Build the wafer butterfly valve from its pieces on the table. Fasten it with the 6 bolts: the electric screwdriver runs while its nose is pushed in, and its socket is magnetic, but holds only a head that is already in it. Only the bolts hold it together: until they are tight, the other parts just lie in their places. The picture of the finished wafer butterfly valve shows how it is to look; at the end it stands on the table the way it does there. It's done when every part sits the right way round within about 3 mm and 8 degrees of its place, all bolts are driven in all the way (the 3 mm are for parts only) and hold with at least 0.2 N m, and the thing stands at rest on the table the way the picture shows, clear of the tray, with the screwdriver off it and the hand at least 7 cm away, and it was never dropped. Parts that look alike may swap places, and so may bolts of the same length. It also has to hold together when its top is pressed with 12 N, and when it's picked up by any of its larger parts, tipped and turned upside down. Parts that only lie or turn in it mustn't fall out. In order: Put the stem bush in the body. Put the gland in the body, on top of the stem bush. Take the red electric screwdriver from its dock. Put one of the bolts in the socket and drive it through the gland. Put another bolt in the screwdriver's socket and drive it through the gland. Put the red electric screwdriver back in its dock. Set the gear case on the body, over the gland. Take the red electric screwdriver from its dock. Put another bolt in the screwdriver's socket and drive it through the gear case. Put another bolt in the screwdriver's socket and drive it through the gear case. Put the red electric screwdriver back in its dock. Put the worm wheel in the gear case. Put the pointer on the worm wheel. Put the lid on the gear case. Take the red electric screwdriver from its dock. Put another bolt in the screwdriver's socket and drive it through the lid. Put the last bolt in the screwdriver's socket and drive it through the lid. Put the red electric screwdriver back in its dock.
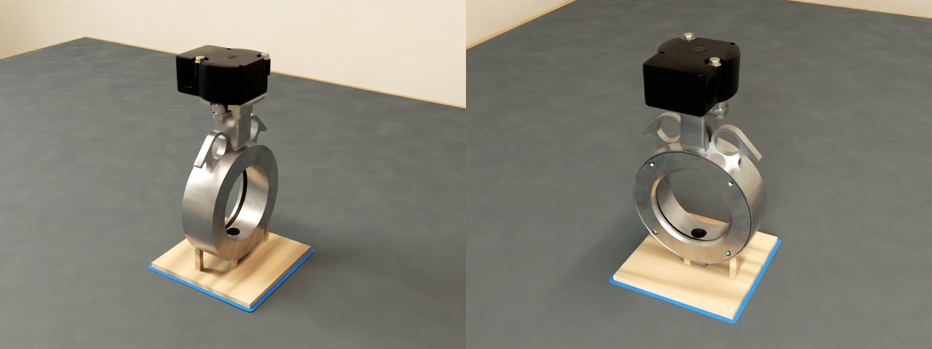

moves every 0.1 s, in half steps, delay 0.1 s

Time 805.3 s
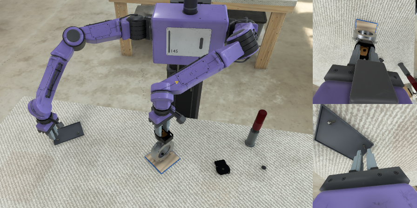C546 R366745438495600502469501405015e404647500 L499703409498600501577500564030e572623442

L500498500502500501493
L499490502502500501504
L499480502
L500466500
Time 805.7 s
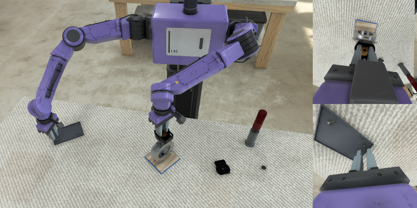C546 R366745438495600502469501405015e404647501 L499702409498600502577500564023e572623442

L500456500
L500448500
L500446500
L500454500
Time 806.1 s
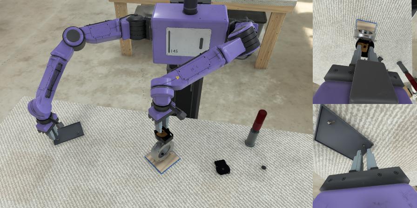C546 R366745438495600502469501405015e404647501 L499696409498600502577501564024e573620443

L501466498
L500480500
hold
hold
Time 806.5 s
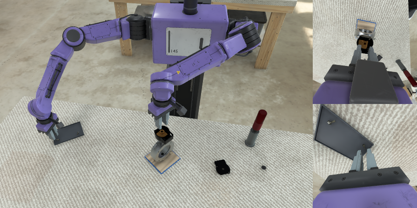C546 R366745438495600502469501405015e404647500 L499691409498600502577500564024e573618444

L500498500
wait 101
L503500500
L508502499500496500500e511502496
L521508497500492500500
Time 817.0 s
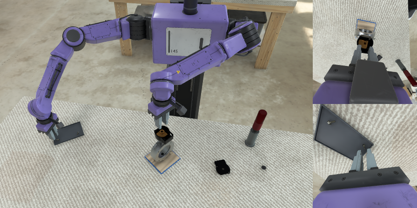C546 R366745438495600502469501405015e404647500 L499691409498600502577500564024e573617444

L544516495500484500500
L569524493500474500500
L597530488498464499500
L618536482498458499500
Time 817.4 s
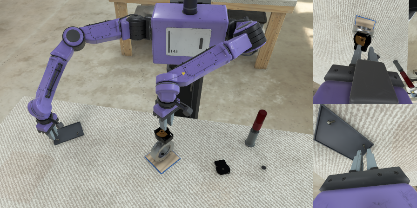C546 R366745438495600502469501405015e404647501 L505693408498600502572500570024e577617443

L629540481501452498500e595480497
L635540481501450498506
L636540482501448498500
L636540482501448498500
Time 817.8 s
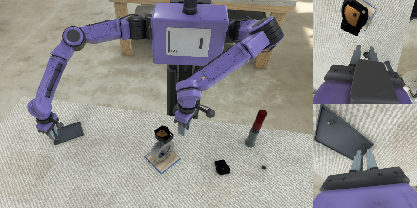C546 R366745438495600502469501405015e404647500 L524699405498600501553500585030e590613443

L635540484501448498500e587492512
L635542481501448498500
L636544482501450498500
L639544482500450497500
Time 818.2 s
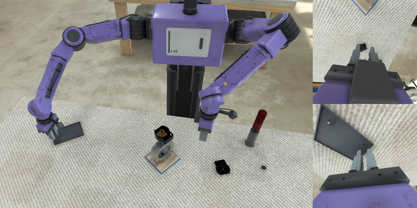C546 R366745438495600502469501405015e404647501 L544705403498600501528500596030e604611444

L639544482500450497500e578504519
L638546484498448499500
L635548481500448500500
L632554481500448500500
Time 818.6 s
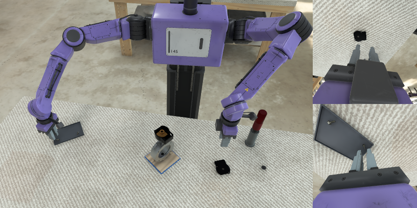C546 R366745438495600502469501405015e404647501 L564712400498600500503500600030e615612447

L628560480501448498500
L622568481500448497500
L618576479500450497500e540536500
L615580480498450499500
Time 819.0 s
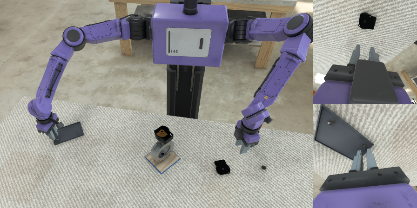C546 R366745438495600502469501405015e404647501 L585722397499600500473500596030e625615449

L615582480498450499500
L613580481498450499500
L606574483498454499500
L595568487498458499500
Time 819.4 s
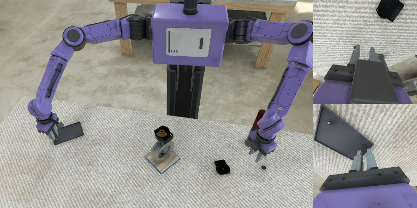C546 R366745438495600502469501405015e404647501 L599733394499600500452500588030e629621449

L577554490498466499500
L557540491500474500500
L536526494
L518514497500492500500
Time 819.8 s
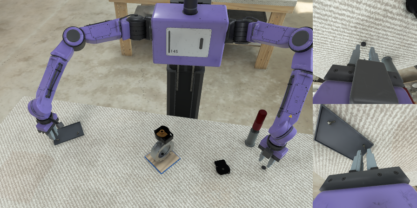C546 R366745438495600502469501405015e404647501 L611741393499600500437500577030e632627448

hold
hold
hold
hold
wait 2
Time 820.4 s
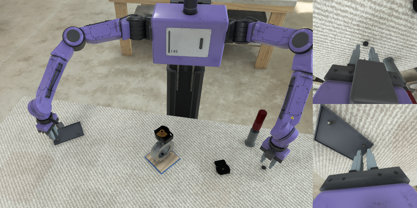C546 R366745438495600502469501405015e404647501 L612742392499600499436500577030e632627448

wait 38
L500502500
L500508500
L497516500500502500500
L497524500e500518494
L496532502500504500500
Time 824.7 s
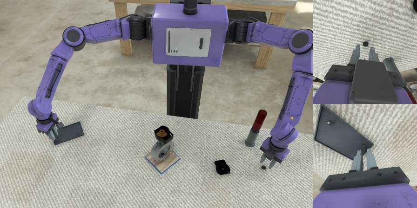C546 R366745438495600502469501405015e404647501 L612743392499600499436500577030e632629447

L497534503
L499534504
L499530502500502500500
L500524500
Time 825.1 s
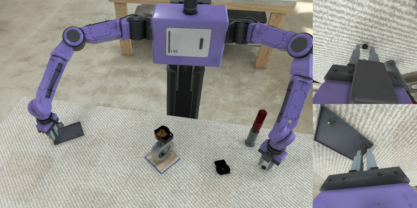C546 R366745438495600502469501405015e404647501 L612747393499600499437500578030e631631446

L500516500
L500510500
hold
hold
